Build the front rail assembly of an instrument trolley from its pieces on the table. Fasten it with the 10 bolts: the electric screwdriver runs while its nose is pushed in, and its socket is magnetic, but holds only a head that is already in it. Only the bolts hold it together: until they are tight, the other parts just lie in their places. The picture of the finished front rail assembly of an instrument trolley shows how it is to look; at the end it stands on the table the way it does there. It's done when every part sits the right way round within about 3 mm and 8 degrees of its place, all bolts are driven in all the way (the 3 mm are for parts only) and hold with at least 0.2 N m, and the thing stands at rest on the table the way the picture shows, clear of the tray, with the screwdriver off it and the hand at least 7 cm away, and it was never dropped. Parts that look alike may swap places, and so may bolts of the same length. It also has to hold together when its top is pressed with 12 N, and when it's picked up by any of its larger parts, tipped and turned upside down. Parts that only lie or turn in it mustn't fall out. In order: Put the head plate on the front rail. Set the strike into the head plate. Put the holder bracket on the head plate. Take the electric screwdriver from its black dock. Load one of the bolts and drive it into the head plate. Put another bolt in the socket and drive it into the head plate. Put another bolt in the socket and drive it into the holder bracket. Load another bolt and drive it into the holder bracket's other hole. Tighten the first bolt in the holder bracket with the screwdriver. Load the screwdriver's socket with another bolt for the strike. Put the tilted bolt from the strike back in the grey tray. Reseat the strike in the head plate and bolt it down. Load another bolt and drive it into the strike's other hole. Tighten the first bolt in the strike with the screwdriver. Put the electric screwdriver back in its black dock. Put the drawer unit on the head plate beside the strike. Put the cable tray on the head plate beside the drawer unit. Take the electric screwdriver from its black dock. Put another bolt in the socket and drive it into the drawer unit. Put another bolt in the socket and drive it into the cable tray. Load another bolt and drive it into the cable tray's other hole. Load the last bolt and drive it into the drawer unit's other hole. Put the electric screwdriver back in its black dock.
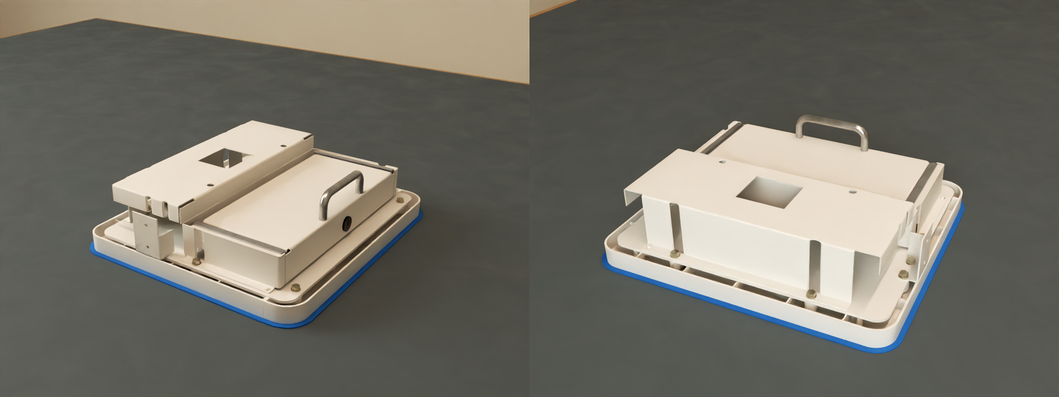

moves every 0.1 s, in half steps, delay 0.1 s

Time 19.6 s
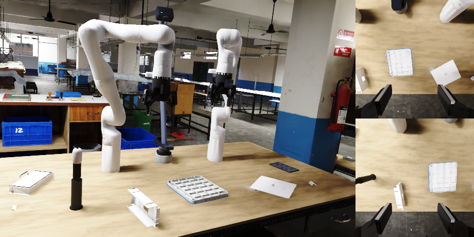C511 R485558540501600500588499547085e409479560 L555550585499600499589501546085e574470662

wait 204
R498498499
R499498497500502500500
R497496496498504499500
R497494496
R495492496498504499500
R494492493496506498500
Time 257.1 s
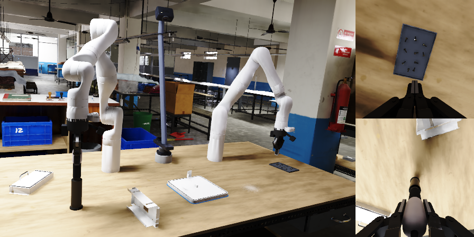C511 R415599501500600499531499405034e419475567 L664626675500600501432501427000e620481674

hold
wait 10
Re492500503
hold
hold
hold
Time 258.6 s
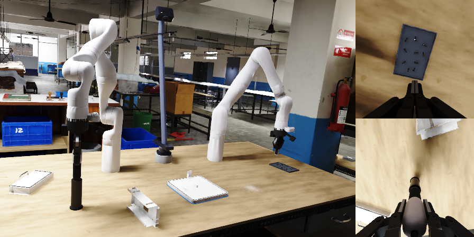C511 R415599501500600499531499405034e418475567 L664626675500600501432501427000e620481674

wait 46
R500496500 L503502499500498500514
R500478500 L517510493500484500506
R500454500 L533520487500468500508
R499438497 L546528482500458500500
R500436500 L551530482500454500507
R500436500 L546528482500458500500
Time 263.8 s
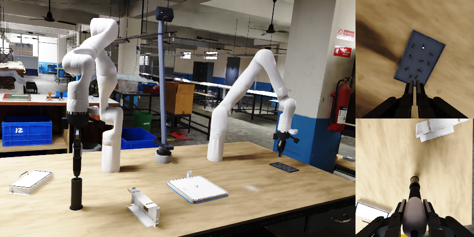C511 R414591501500600499531499405034e418474571 L670629672500600501448501415005e626485670

R500432500 L537522487500464500500
R502422501 L521512492500478500500
R509412504
R537424520500504500500 L502500501501500498500
R566450538500506500500
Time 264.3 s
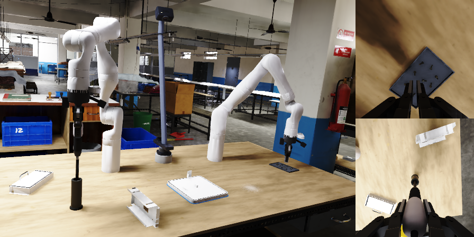C511 R415571502500600499531499405034e419472578 L678634669499600501472501404007e633490665

R583476549499506502500
R587490555500506500500
R589498556500506500500
R589498556500506500500
R589498556501506498500
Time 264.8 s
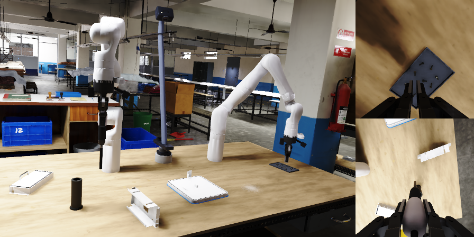C511 R436564514500600498525498403034e423469591 L678634669500600502471501404007e633490664

R587496555501506498500
R586496557501506498500
R586496557500506500500
R588498557500506500500
R591498556500506500500
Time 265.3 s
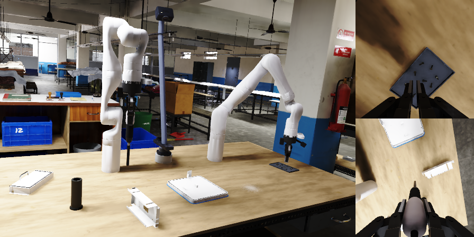C511 R460564529500600498519498402034e424469598 L678634669500600502471501404007e633490665

R589498556501508498500
R589496556501506498500
R589496556501506498500
R588496557500506500500
R587496555500506500500
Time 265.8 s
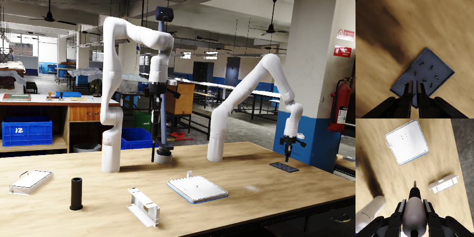C511 R484564544500600499513499401034e426469596 L678634669500600502471501404007e633490664

R587496555501506498500
R587496555501506498500
R589498556501506498500
R589498556500506500500
R587496555500508500500
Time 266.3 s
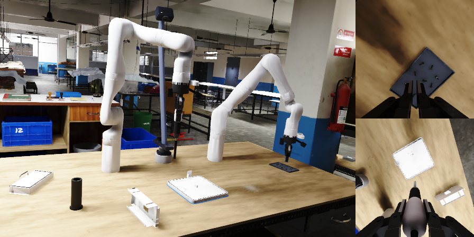C511 R507563559500600499507499400034e435471587 L678634669500600502471501404007e633490664

R587496555499508497500
R587496555499506497500
R587498555500506500500
R586498552500506500500
R575498547501506498500
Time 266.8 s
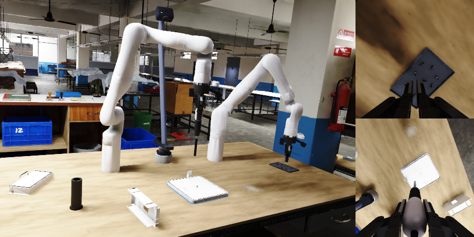C511 R531563573499600499500499400034e453475580 L678634669500600502471501404007e633490665

R560496537501504498500
R534498521
hold
hold
hold
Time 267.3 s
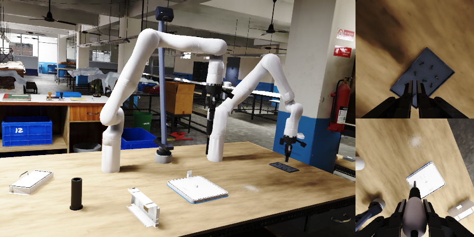C511 R544563581499600499497499400034e466480580 L678634669500600502471501404007e633490665

hold
hold
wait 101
L500504500
L498514499500502500500
L496522498
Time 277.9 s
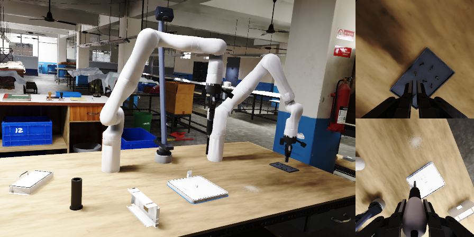C511 R544563581500600499497499400034e465480580 L678635669500600502471501404007e633490665

L498526499500502500500
L503520499
L501516498
L501508498
L500504500
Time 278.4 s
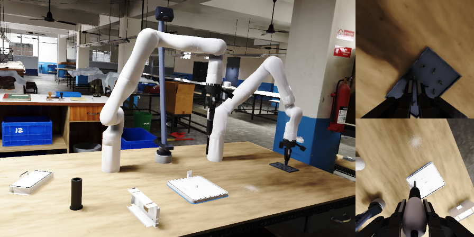C511 R544563581500600499497499400034e465480580 L678640669499600502470501405007e637493664

hold
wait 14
L500502500
L500506500
L500508500
L500506500
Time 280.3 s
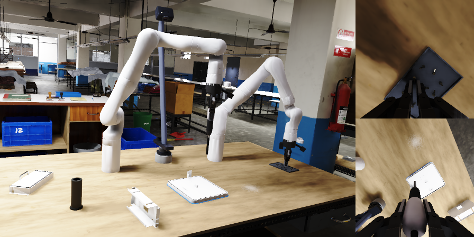C511 R544563581500600499497499400034e465480580 L678641668500600502470501405007e637494664

L500504500
L500506500
hold
L500500500
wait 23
L500502500500500500493
hold
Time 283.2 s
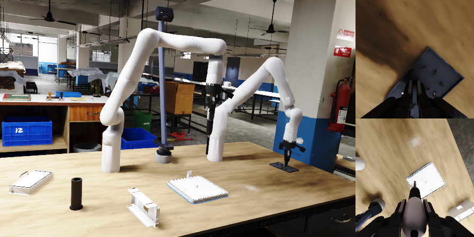C511 R544563581500600499497499400034e465480580 L678642669500600502470501405007e638494664

hold
hold
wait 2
L500502500500500500508
hold
hold
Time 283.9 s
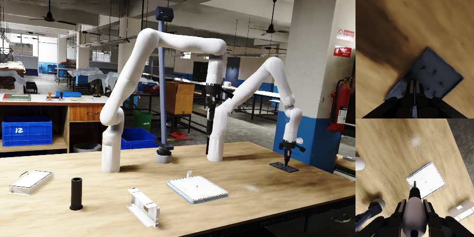C511 R544563581500600499497499400034e465480580 L678642669500600502470501405002e638494664

hold
hold
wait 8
L500502500500500500490
hold
hold
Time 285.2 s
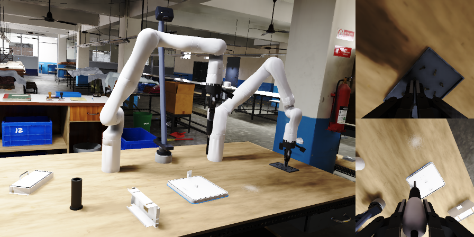C511 R544563581500600499497499400034e465480580 L678642668500600501470501405003e638494664

hold
L500502500500500500508
hold
hold
hold
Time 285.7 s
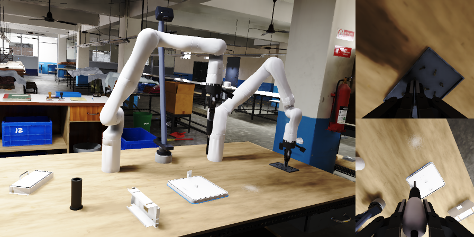C511 R544563581500600499497499400034e465480580 L678642668500600501470501405002e638494664

hold
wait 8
Le502500514
hold
hold
hold
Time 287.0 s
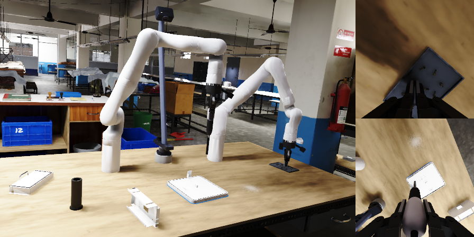C511 R544563581500600499497499400034e465480580 L678642668500600502470502405003e638494666

hold
hold
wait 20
L500488500
L500462500
L502432501
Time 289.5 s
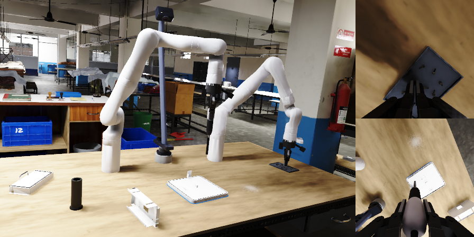C511 R544563581500600499497499400034e465480580 L677640668500600501470501405003e637494666

L500412500500502500500
L489414486499510506500
L471428464499526515500
L453456449500538522500
L450480443498544523500
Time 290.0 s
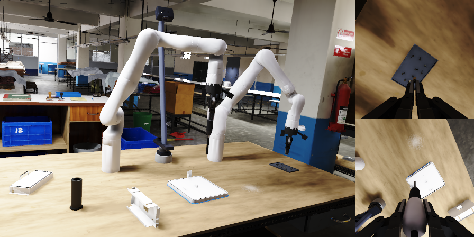C511 R544563581499600499497499400034e465480580 L673620664494600501458499409003e624484667

L445498443494546526500
L445504443493548528500
L444504445490546526500
L444502445487544527500
L445502447485544526500
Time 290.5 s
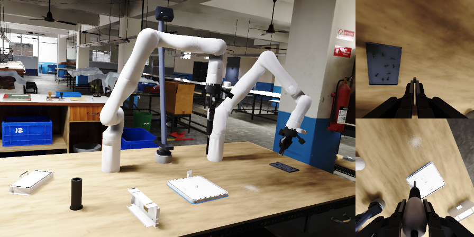C511 R544563581500600499497499400034e465480580 L659618649473596503426481435003e627486664

L444502449485544526500
L444502451481542526500
L441502452481540526500
L444502455479540525500
L442502455476540526500
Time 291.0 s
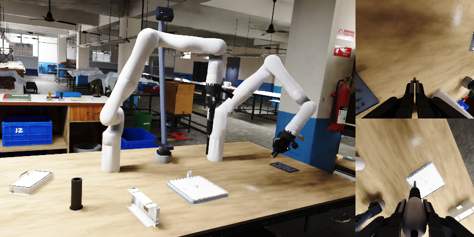C511 R544563581500600499497499400034e465480580 L646618638454589503415457468003e635492661

L443502457474536527500
L442502459472536526500
L441502461472534526500
L438502462470534526500
L439502464468532525500
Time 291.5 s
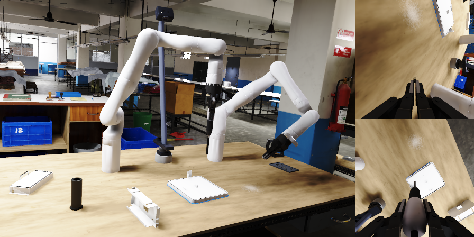C511 R544563581500600499497499400034e465480580 L629619625433574503427434515003e644501659

L437500465467530527500
L437500465465528528500
L437500465463528527500
L438500468463526527500
L435500469463524527500
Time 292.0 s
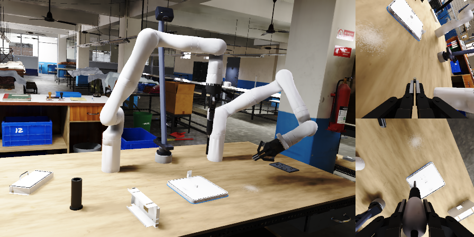C511 R544563581500600499497499400034e465480580 L612619616418557503454431555003e654513658

L434500471461522526500
L433500473461520526500
L435500474459518525500
L436500476458516527500
L435500478457514526500
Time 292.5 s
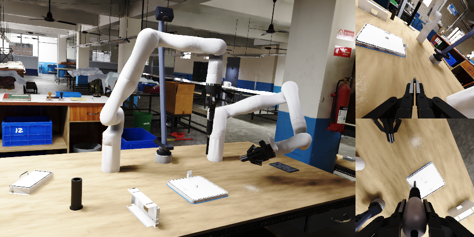C511 R544563581500600499497499400034e465480580 L594619608407537503483449584003e663529657

L433498479457512526500
L432498481457510526500
L433500482457508526500
L437502483459506525500
L444500487463504522500
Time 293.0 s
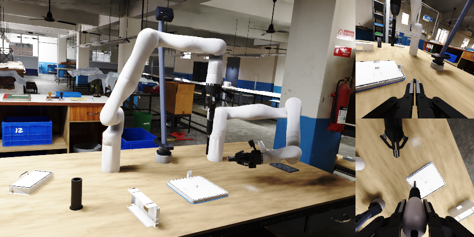C511 R544563581500600499497499400034e465480580 L577619603401517503500481598003e671552655

L460500492473502516500
hold
hold
hold
hold
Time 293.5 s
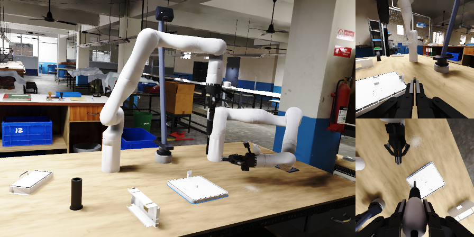C511 R544563581500600499497499400034e465480580 L569619601400505503503501600003e673566655

hold
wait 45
R511498510
R533500529
R554502550
R567502563
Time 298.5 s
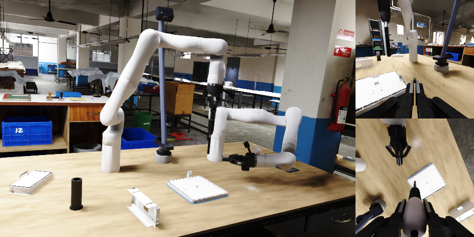C511 R545562582500600499497499400034e468481580 L569619601400506503503500600003e673566655

R572502568
R572504568
R560510555
R536520532
R516524512
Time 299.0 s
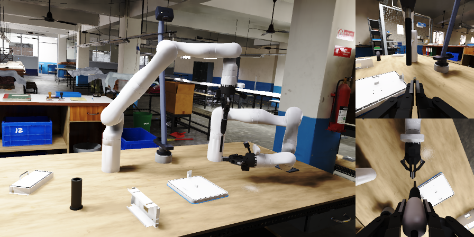C511 R563564599499600499497499400034e488492587 L569619601400506503503500600003e673566654

L498500499
R500500500
hold
hold
L502500501e503512512
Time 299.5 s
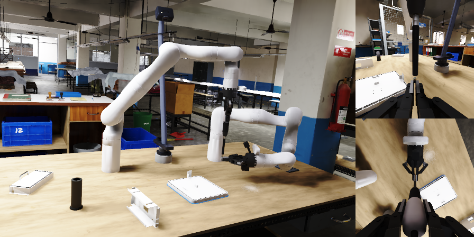C511 R567567602500600499497499400034e490493588 L568619601400506503503500600003e673566654

hold
hold
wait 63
R502502496
R501506494501500503500
R501508494
